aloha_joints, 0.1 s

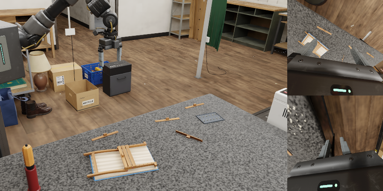R joints 93 69 -119 74 -65 8 -64, 442 -638 70, 0 0 -100, -34 -94 0, 32. L joints -28 144 22 101 -60 41 133, 490 432 382, 0 0 -100, 5 100 0, 110. Torso joints 730. Base. Camera 1359 -518 829, -51 74 -44, 81 59 5
[-0.494, 2.511, 0.377, 1.760, -1.051, 0.708, 2.324, 1.00, 1.623, 1.209, -2.081, 1.290, -1.130, 0.147, -1.121, 0.29, 0.730, 0.000, 0.000, 0.000]

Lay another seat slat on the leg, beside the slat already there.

[-0.447, 2.480, 0.325, 1.791, -1.051, 0.697, 2.329, 1.00, 1.629, 1.151, -2.102, 1.276, -1.111, 0.156, -1.108, 0.29, 0.732, 0.000, 0.000, -0.005]
